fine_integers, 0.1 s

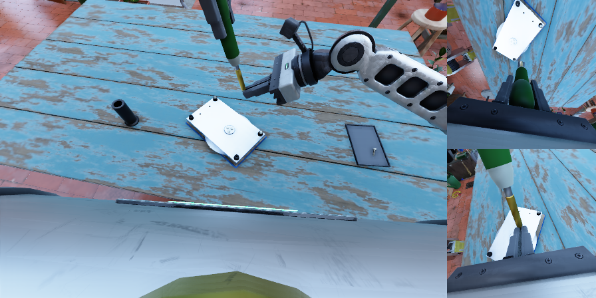R 424 -39 917, 13 76 -64, 98 -17 0, 3. L 434 28 1066, -6 -35 -93, 96 -29 5, 34. Base. Head 4 64. Camera 102 4 1234, 44 3 -90, 7 -100 0
42355,-3861,91714,-18616,-15613,-8769,277,43428,2778,106631,23050,16986,-3759,3420,0,0,0,703,11180

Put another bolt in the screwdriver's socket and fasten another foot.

42336,-3858,91736,-18590,-15603,-8787,1777,43422,2779,106717,23027,16973,-3756,0,-15,1,4,708,11175
